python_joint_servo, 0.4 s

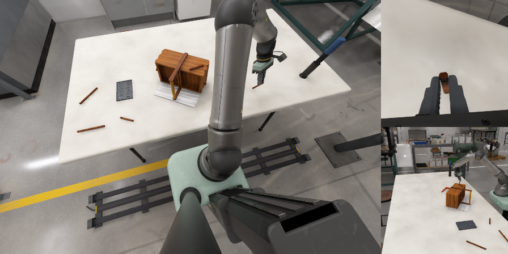R joints 10 43 -44 94 6 60 -75, 383 -393 77, -37 -17 -91, -42 91 0, 11. Torso joints 404. Base. Camera -11 133 631, 39 -11 -91, -28 -96 0
arm.servo_j([0.173, 0.757, -0.763, 1.639, 0.111, 1.046, -1.307])
arm.gripper.move(0.011)
torso.move(0.404)
base.move(0.000, 0.000, 0.000)

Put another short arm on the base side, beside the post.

arm.servo_j([-0.004, 0.917, -0.867, 1.615, -0.125, 1.093, -1.216])
arm.gripper.move(0.009)
